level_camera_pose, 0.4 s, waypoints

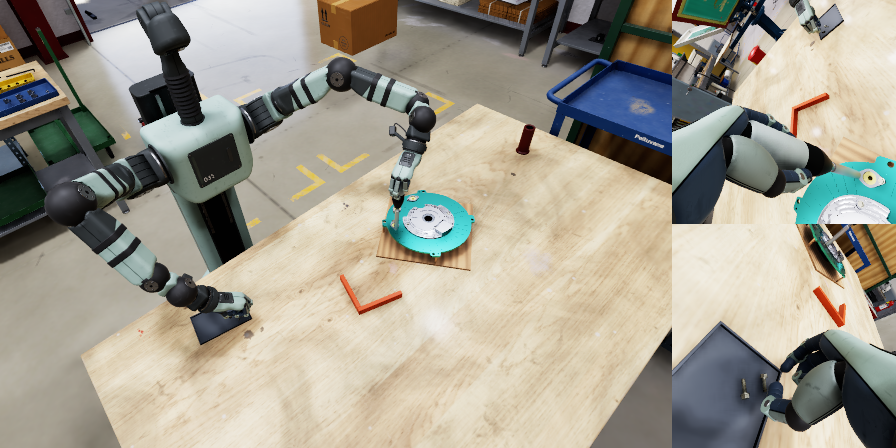R -331 958 600, -1 100 0, 94 1 35, 7, tips 15 25 90, 15 54 92, 5 37 62, -8 34 55. L 123 780 863, -1 100 -5, 51 5 86, 29, tips 13 -17 105, 20 -60 105, 6 -59 105, -9 -35 49. Base. Camera 983, -5 72 69, 100 7 0
R417739400499600500594501535007t500500500i500500500m500500500r500500500 L531695466499600495551505586029t500500500i500500500m500500500r500500500 B500500500

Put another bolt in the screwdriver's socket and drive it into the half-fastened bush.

R417739400499600500594501535008 L531697466498600495551505586014t500493499i499505499m500501500 B500499500
